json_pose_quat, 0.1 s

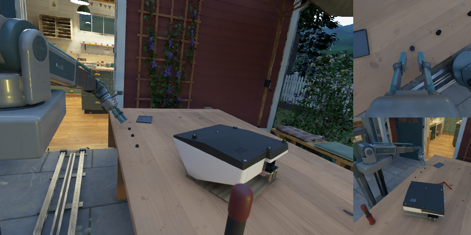R 382 563 814, 61 -34 -71, -49 -87 0, 26. Base. Camera 261 -583 1163, 35 90 -26, 94 -33 10
{"arm": {"position": [0.382, 0.563, 0.814], "rotation": [0.096, 0.895, -0.233, 0.368], "gripper": 0.026}, "base": [0.000, 0.000, 0.000]}

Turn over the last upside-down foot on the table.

{"arm": {"position": [0.384, 0.562, 0.811]}}
